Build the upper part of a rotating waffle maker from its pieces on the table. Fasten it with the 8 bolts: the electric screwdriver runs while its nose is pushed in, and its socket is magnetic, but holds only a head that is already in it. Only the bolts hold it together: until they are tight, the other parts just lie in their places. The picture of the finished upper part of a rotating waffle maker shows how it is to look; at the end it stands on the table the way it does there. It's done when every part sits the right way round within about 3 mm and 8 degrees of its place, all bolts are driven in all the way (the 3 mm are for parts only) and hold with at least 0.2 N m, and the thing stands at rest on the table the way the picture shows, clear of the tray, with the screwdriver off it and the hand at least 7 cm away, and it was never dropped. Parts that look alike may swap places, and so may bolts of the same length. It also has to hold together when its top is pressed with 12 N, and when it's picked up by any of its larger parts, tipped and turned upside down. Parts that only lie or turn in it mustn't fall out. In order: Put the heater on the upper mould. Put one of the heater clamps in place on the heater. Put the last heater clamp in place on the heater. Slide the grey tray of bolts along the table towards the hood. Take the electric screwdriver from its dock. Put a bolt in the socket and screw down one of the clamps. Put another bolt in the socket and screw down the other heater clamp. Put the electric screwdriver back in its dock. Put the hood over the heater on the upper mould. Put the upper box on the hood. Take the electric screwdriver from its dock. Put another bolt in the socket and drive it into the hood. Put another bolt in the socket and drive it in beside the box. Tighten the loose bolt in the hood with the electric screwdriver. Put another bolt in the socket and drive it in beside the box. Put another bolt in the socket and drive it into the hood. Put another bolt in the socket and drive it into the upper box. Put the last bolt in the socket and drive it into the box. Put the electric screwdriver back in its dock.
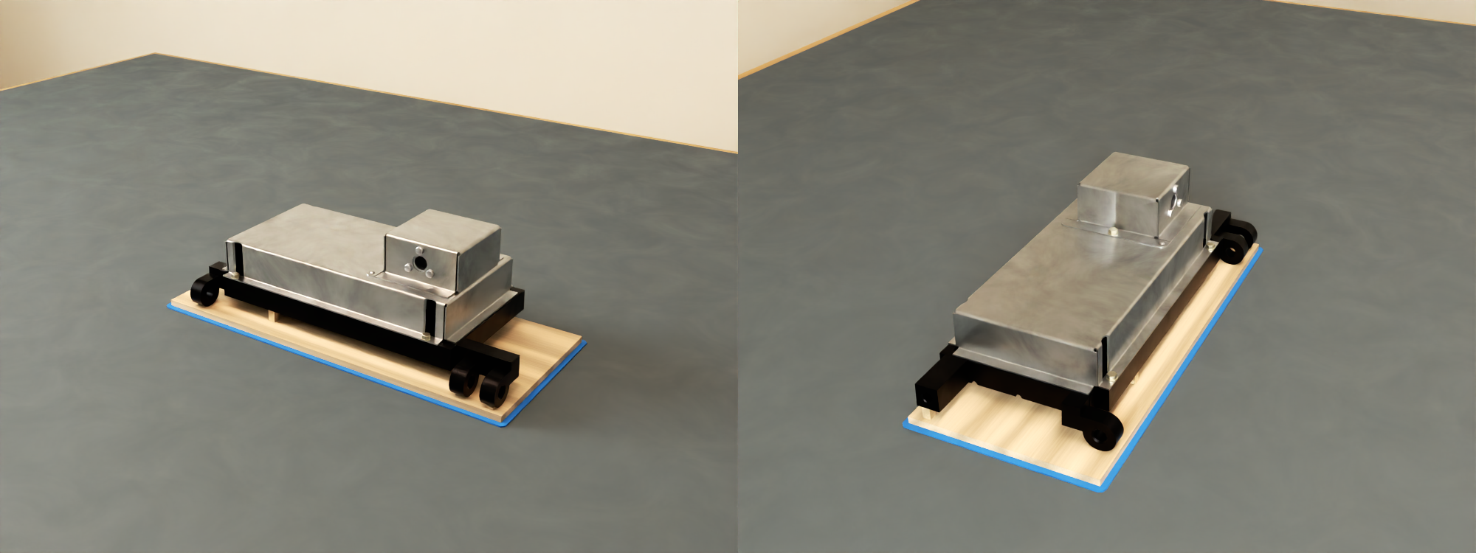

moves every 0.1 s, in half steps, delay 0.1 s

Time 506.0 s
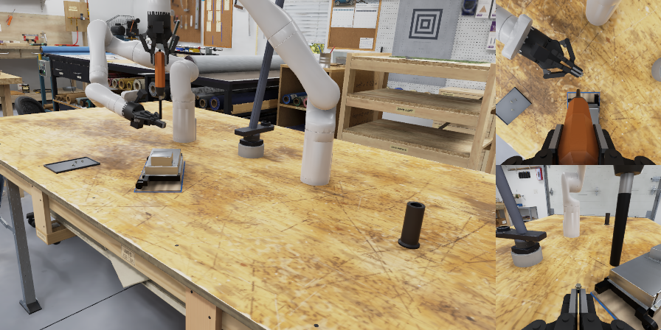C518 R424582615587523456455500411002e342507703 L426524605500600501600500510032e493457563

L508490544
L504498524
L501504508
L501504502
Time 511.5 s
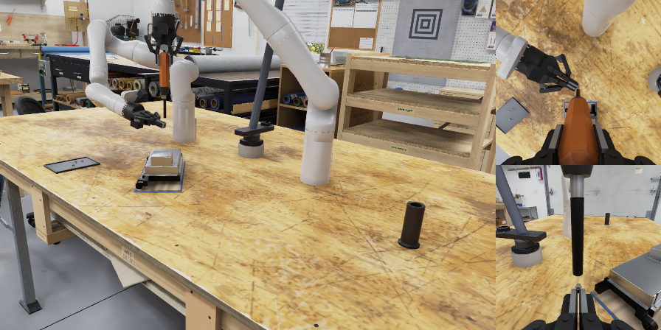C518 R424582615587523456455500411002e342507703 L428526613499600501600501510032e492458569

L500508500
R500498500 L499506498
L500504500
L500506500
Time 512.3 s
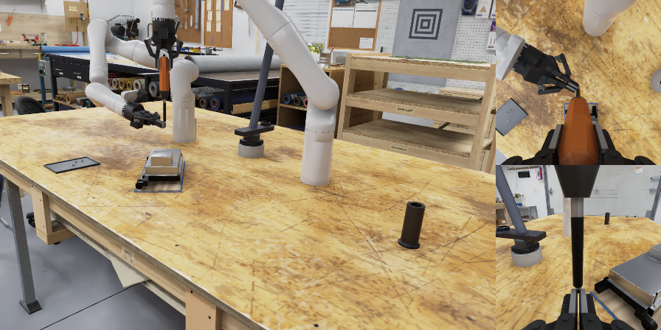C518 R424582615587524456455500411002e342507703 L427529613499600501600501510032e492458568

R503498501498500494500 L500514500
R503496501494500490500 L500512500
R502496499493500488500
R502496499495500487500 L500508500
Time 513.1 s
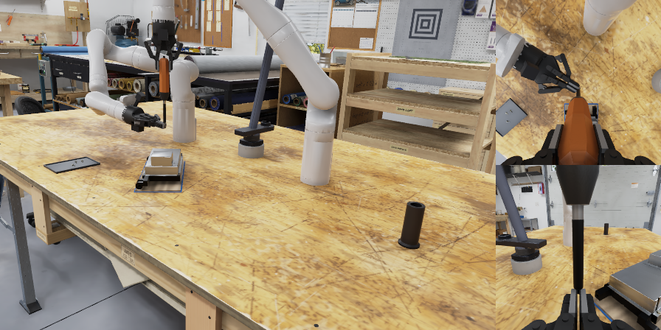C518 R424582615588513455455499411002e340518705 L427531614499600501600501510032e492458568

L498498501
R500498500
hold
hold
hold
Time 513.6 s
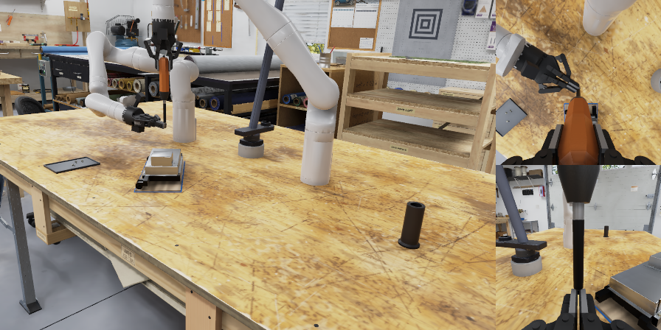C518 R425582615589512455455499411002e340519705 L427530614500600501600500510032e491459568

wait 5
R500500500500500500514
R500500500500500500509
L500500500
hold
hold
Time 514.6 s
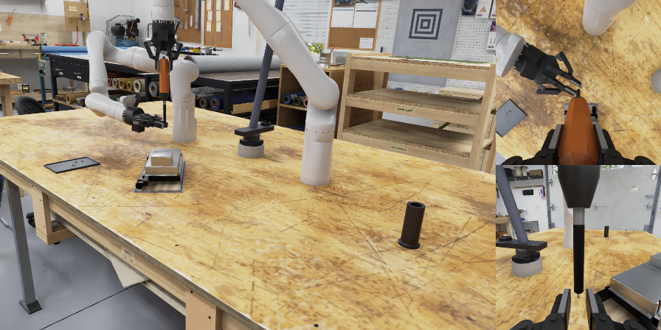C518 R425582615589511455455499411014e340519705 L427531614500600501600500510032e491459568

hold
hold
hold
hold
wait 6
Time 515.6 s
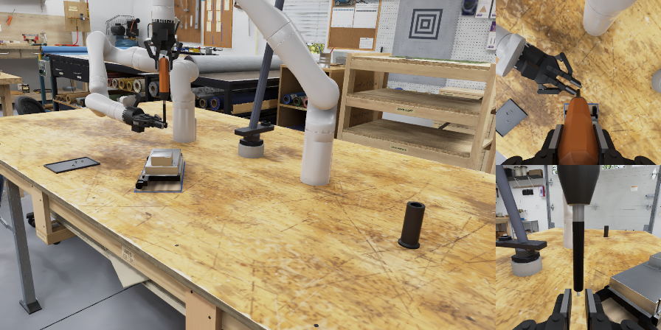C518 R425582615589512455455499411015e340519705 L427530614499600501600501510032e492458568

hold
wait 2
L500488500
L500470500
L500462480
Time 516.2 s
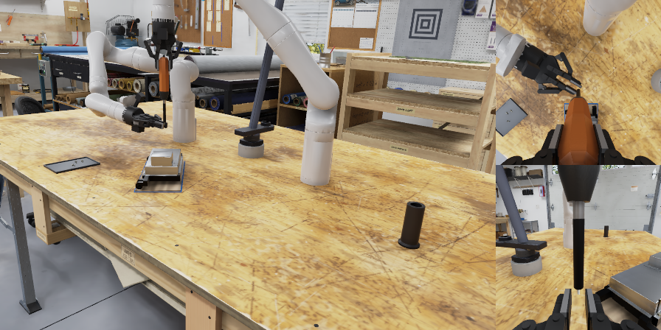C518 R425582615589512455455499411015e340519705 L427529614500600501600500510032e492458568

L498468449
R492500492 L497482441
R480500482 L500490468
R464502470511500500500
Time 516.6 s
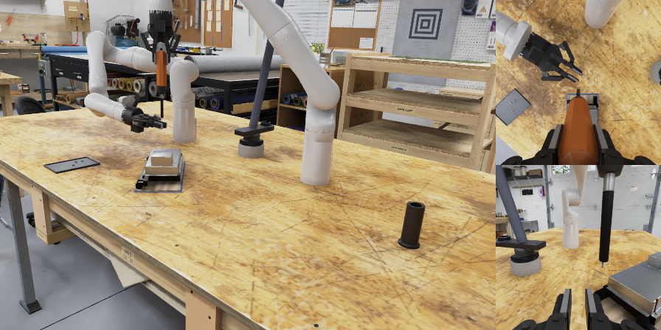C518 R423582614588512455455499411015e340519705 L427524605499600501599500510032e494456564

R451504460530504499500
R449504456548508500503
R456506462556512500503
R460506467559516501485
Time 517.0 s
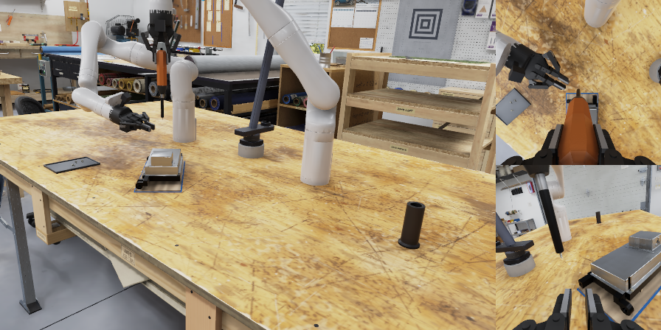C518 R414583606587523456452522415018e339509694 L427524605500600501600500510032e494456564

R462506470559520501500
R464504471556520500500
R467504473555522501500
R467504473553524502500
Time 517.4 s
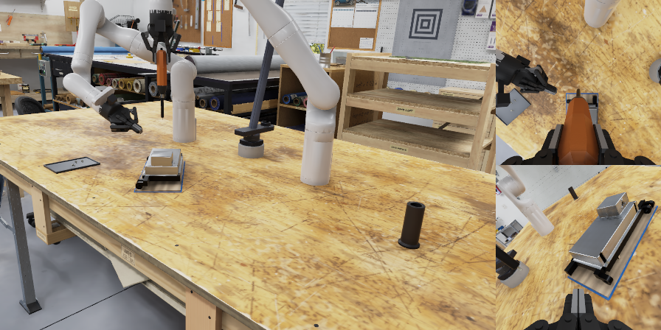C518 R405584598580544459440557443000e346484675 L427524605500600501600500510032e494456564

R468504474549526503500
R470504474547526504500
R470504475545528505500
R470502475543528504500
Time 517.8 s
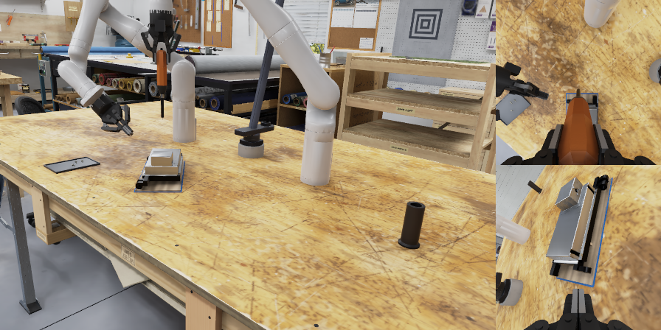C518 R399584593572558463432569474000e353474664 L427524605500600501600500510032e494456564

R470502475541530505500
R473502477539528505500
R474504478537530506500
R472504479535530507500
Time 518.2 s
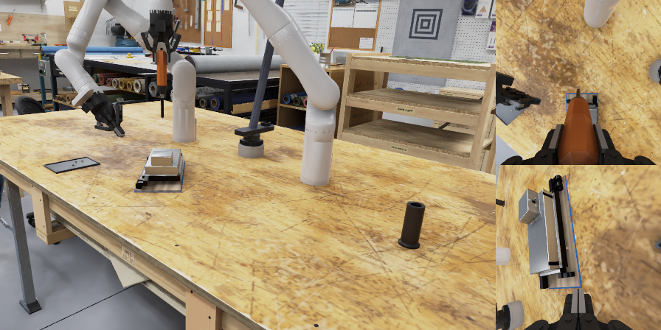C518 R393585588563571467428569511000e363464653 L427524605499600501600500510032e494456564

R474502478534532508500
R474502478532532509500
R474504478530532509500
R474504480530532509500 L499500477
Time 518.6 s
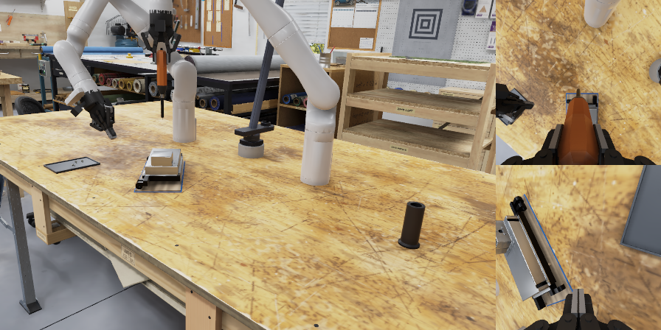C518 R386586582550582473432557547000e375457641 L427524605500600501600500510032e494456564

R474502480529532507500 L497504436
R474502478527534508500 L494506401
R474504480526534511500 L495506394
R475504482522534512500 L497506399
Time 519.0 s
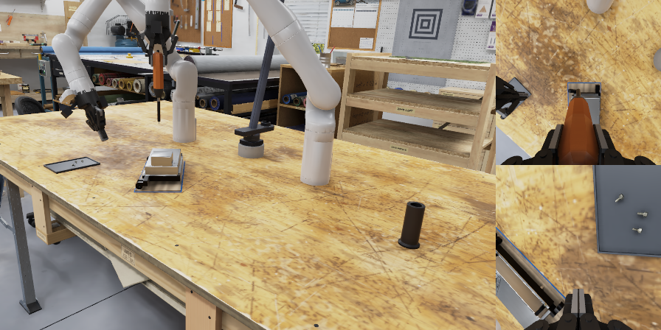C518 R381587578539590480445541573000e384455632 L426525588499600501600501509032e498453554

R473502481522534512500 L499508399
R475504482522536510500 L498508397
R478504479520536511500 L500510396
R474504480519536514500 L500510396
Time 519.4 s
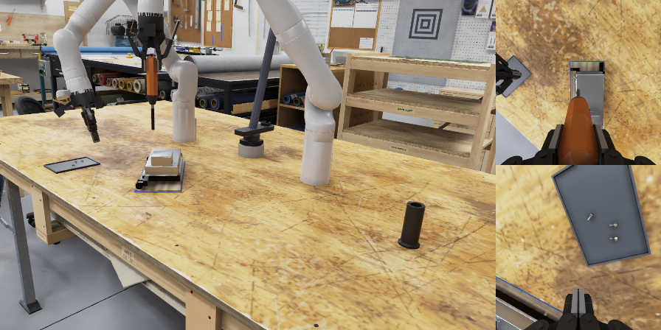C518 R375588574527595485464524590000e392454624 L426528566499600501600501509032e502451543

R476504479519536514500 L498512397
R474506480519536514500 L497518399
R474510480517538515500 L497524404
R476514479515538515514 L498536416
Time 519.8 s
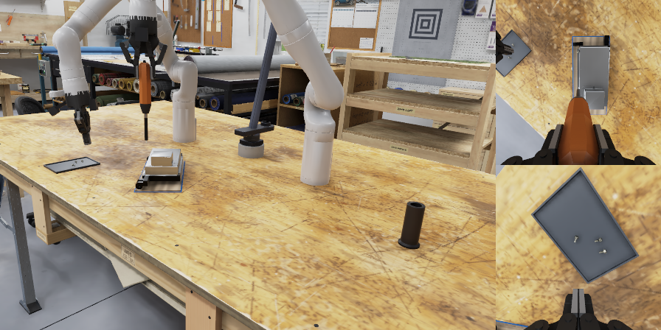C518 R370589570516598491485511598000e398455618 L426531547499600501600501509032e504452536

R474520480513538516508 L499546440
R475528482511536517500 L500548468
R478534483511532515500 L500536485
R486538488506524510500 L500528494
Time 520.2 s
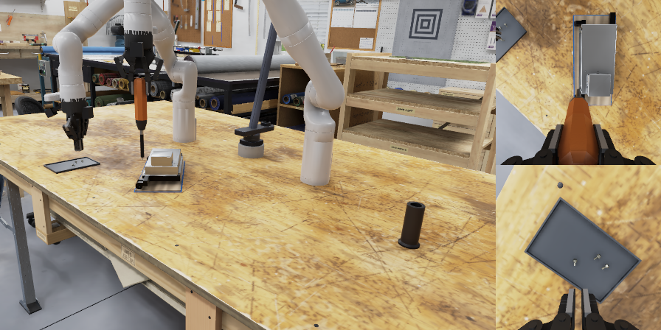C518 R365593566503600498512502599006e405459607 L425541536499600501600500510032e504453530

R492536492504512505500 L499526498
R495532498502504504500 L500524500
R499526498 L501520502
R501520502 L500514500
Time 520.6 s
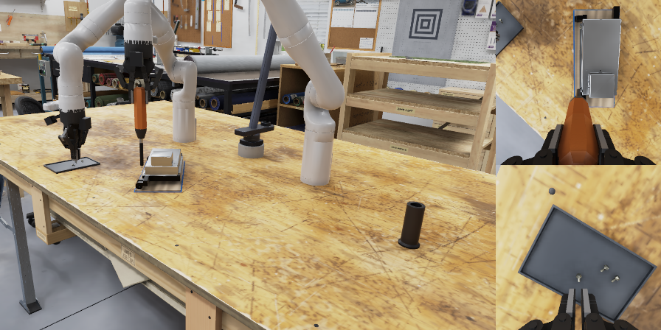C518 R363600565499600500520500598006e407464600 L425547535499600501600501510032e503454529

L500506500
L500498500
hold
hold
hold
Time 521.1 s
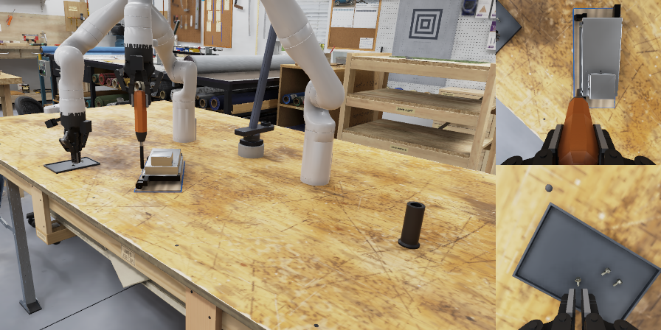C518 R363602565499600500520500598006e406465599 L426548536499600501600501510032e503455528

hold
hold
hold
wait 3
L504500500
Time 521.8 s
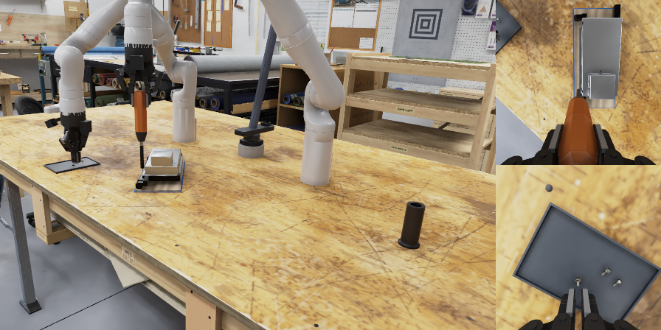C518 R363602565499600500520500598006e406465599 L426548536499600501600501510032e503454528

L506500500
L506502500
L504502500
L503502501
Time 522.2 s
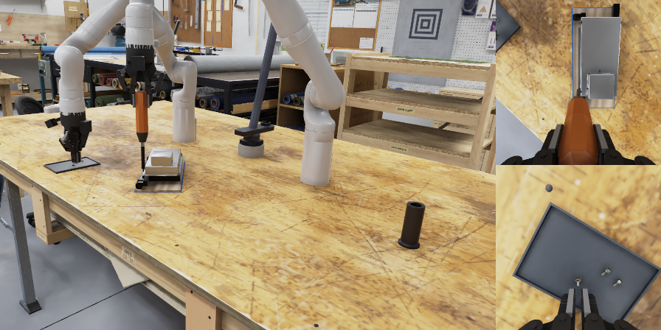C518 R363602565499600500520500598006e406465599 L427549536499600501600501510032e504454528

L500502500
L500504500
L502506499
L502506499
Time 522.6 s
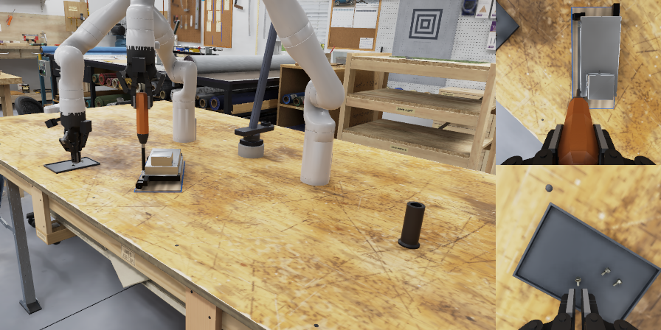C518 R363602565499600500520500598006e406465599 L427550536499600501600501510032e504454528

L499504498
L500504500
L500504500
hold
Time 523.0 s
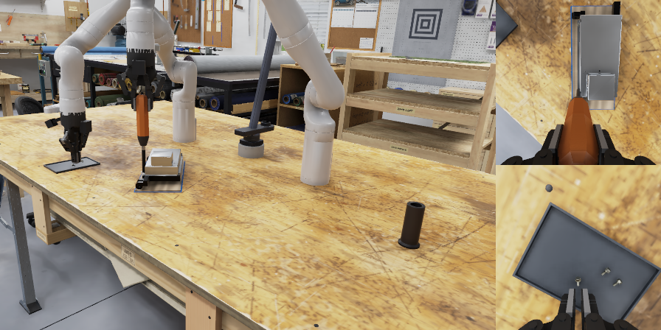C518 R363602565499600500520500598006e406465599 L427551535499600501600501510032e504454528

L500498500
hold
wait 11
L503500497
L503502497
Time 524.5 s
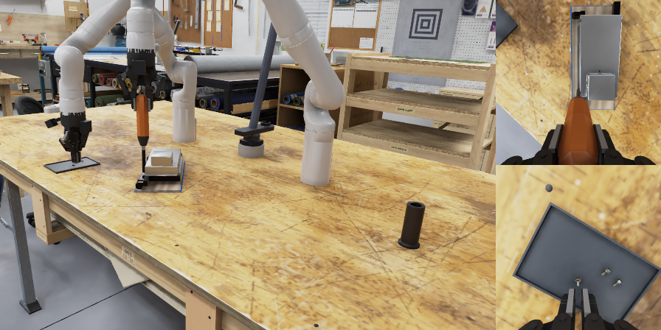C518 R363602565499600500520500598006e406465599 L427551535499600501600501510032e504454528

hold
L500502500
L499502503
hold
